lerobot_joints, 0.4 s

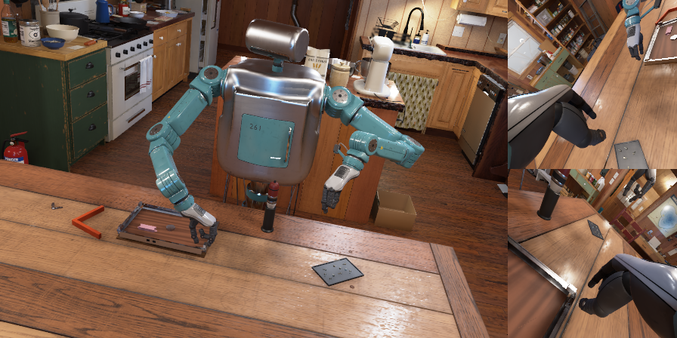R joints 58 25 -55 64 88 -68 -66, 535 -117 71, 0 3 -100, 5 100 3, 14, tips 15 27 124, 15 68 126, 6 43 74. L joints 51 62 -38 121 67 -72 17, 471 256 244, 0 0 -100, -86 51 0, 15, tips 15 -26 125, 15 -68 125, 6 -43 74. Torso joints 320. Base. Camera 1666 135 911, -89 -10 -44, -16 98 12
{"right_j1.pos": 57.6, "right_j2.pos": 24.7, "right_j3.pos": -55.2, "right_j4.pos": 64.0, "right_j5.pos": 87.5, "right_j6.pos": -68.4, "right_j7.pos": -65.8, "right_grip.pos": 15, "right_thumb_x.pos": 15.1, "right_thumb_y.pos": 26.5, "right_thumb_z.pos": 124.1, "right_index_x.pos": 15.4, "right_index_y.pos": 67.9, "right_index_z.pos": 125.6, "right_middle_x.pos": 6.3, "right_middle_y.pos": 43.5, "right_middle_z.pos": 74.3, "left_j1.pos": 50.6, "left_j2.pos": 61.9, "left_j3.pos": -38.2, "left_j4.pos": 120.7, "left_j5.pos": 66.5, "left_j6.pos": -72.4, "left_j7.pos": 16.8, "left_grip.pos": 15, "left_thumb_x.pos": 14.9, "left_thumb_y.pos": -25.9, "left_thumb_z.pos": 124.5, "left_index_x.pos": 15.0, "left_index_y.pos": -67.7, "left_index_z.pos": 125.1, "left_middle_x.pos": 6.0, "left_middle_y.pos": -43.4, "left_middle_z.pos": 74.0, "t1.pos": 320.0, "forward.pos": 0.0, "left.pos": 0.0, "turn_left.pos": 0.0}

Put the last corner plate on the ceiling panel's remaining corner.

{"right_j1.pos": 66.1, "right_j2.pos": 15.8, "right_j3.pos": -54.6, "right_j4.pos": 43.6, "right_j5.pos": 87.8, "right_j6.pos": -72.1, "right_j7.pos": -74.6, "right_grip.pos": 15, "right_thumb_x.pos": 14.8, "right_thumb_y.pos": 27.3, "right_thumb_z.pos": 124.1, "right_index_x.pos": 15.2, "right_index_y.pos": 67.4, "right_index_z.pos": 125.6, "right_middle_x.pos": 6.3, "right_middle_y.pos": 43.7, "right_middle_z.pos": 74.4, "left_j1.pos": 50.6, "left_j2.pos": 62.0, "left_j3.pos": -38.2, "left_j4.pos": 120.7, "left_j5.pos": 66.6, "left_j6.pos": -72.4, "left_j7.pos": 16.8, "left_grip.pos": 15, "left_thumb_x.pos": 14.8, "left_thumb_y.pos": -26.7, "left_thumb_z.pos": 124.5, "left_index_x.pos": 15.0, "left_index_y.pos": -66.7, "left_index_z.pos": 125.1, "left_middle_x.pos": 6.0, "left_middle_y.pos": -43.4, "left_middle_z.pos": 74.0, "t1.pos": 320.0, "forward.pos": 0.0, "left.pos": 0.0, "turn_left.pos": 0.0}
